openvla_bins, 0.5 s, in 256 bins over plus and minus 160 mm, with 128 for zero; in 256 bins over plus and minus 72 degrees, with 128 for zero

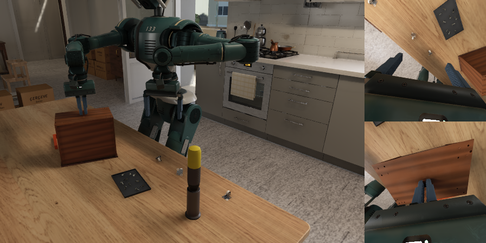R -400 -41 1095, 0 92 39, -93 15 -35, 7. L -68 -27 986, 0 92 38, -97 -10 23, 110. Base. Camera 577, 1 -93 -38

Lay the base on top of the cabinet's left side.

130 126 131 128 128 128 0 128 128 128 128 128 128 255 128 128 128
